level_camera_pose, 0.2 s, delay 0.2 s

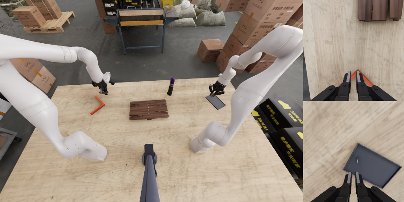R 525 750 579, -8 99 -5, 82 4 -57, 8. L -350 663 534, 0 100 0, 8 0 -100, 11. Camera 814, 0 83 56, 100 0 0
R631687395492599495582504443008 L412666384500600500508500400011

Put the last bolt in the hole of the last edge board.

R635693396496600495579500439009
